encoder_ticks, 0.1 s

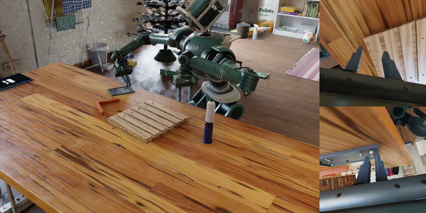R joints 76 66 -89 98 -46 64 -83, 426 -202 789, -11 76 -64, -99 -14 1, 11. L joints 127 81 -109 137 -73 98 -41, 287 298 893, -2 0 -100, 99 -12 -2, 42. Torso joints 245. Base. Camera 965 1601 1592, -34 -82 -45, -93 38 2
2908,2795,1033,3160,1519,2779,1109,11,3490,2970,807,3604,1212,3167,1578,42,245,0,0,2048

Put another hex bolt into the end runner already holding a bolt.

2902,2790,1033,3153,1519,2784,1095,11,3491,2970,807,3606,1211,3167,1581,42,245,0,0,2048
